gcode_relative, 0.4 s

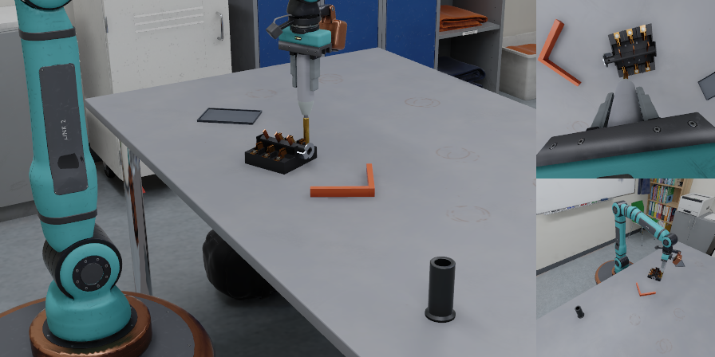R 510 -299 176, 0 0 -100, 16 99 0, 37. Base. Camera -1161 -1178 764, 79 47 -40, 49 -87 -3

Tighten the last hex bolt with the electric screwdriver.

G91 G1 X0.9 Y4.8 Z1.7 A-1.9 B0.5 C0.0 S0.0
